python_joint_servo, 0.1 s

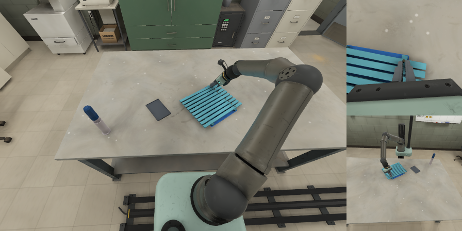R joints 43 56 38 81 0 38 -71, 696 -129 45, 37 40 -84, 74 -67 0, 5. Torso joints 430. Base. Camera 5 149 671, 57 -1 -82, -2 -100 0
arm.servo_j([0.756, 0.978, 0.658, 1.406, -0.003, 0.663, -1.237])
arm.gripper.move(0.005)
torso.move(0.430)
base.move(0.000, 0.000, 0.000)

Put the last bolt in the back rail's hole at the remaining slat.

arm.servo_j([0.760, 0.981, 0.658, 1.412, -0.004, 0.658, -1.241])
arm.gripper.move(0.000)
